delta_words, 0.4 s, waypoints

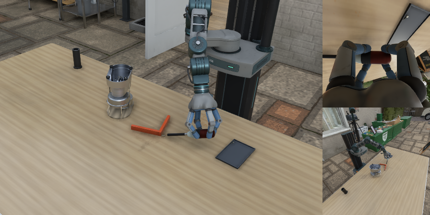R 194 824 1094, 12 87 -48, 30 -49 -82, 47, tips 0 -32 156, 31 0 156, 0 34 156, -33 0 156. Base. Camera 888, 2 54 84, 100 -3 0

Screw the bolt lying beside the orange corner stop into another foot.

R left 2 down 1 away 1 tipaway 0 close 15t500525488i464489480m498472487r539489477 B500500500
